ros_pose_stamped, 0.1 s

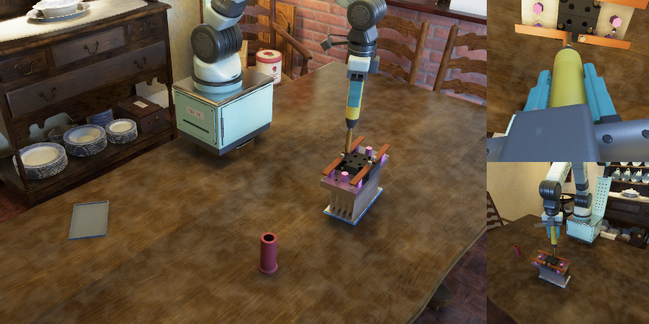R 453 20 320, -1 0 -100, 45 -89 0, 36. Camera 1024 -1010 877, -57 61 -55, 73 68 0
pose: {position: {x: 0.4530, y: 0.0201, z: 0.3196}, orientation: {x: 0.973, y: 0.231, z: -0.003, w: 0.000}}
gripper: {position: 0.0355}

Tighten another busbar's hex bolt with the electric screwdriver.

pose: {position: {x: 0.4530, y: 0.0200, z: 0.3201}, orientation: {x: 0.973, y: 0.231, z: -0.001, w: -0.001}}
gripper: {position: 0.0255}
